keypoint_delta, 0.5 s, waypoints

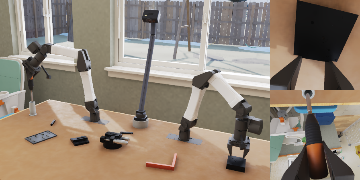R -676 473 1841, -69 72 13, -19 0 -98, 36. L 514 711 1268, 2 100 3, -93 0 38, 52. Camera 728, 1 28 96, 100 -2 0

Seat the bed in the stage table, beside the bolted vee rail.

R500500500498500490502500510 L499487499507499500488502507
